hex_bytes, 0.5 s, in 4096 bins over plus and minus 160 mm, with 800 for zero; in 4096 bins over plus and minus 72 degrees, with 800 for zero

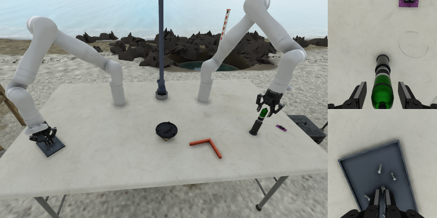R -632 713 588, 1 100 0, -83 0 -56, 7. L 585 562 702, 0 100 1, 58 1 -81, 52. Camera 741, 1 62 78, 100 -2 0

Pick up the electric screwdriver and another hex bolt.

803803809800800800F9C8028038C57FF7FC7FFDBF
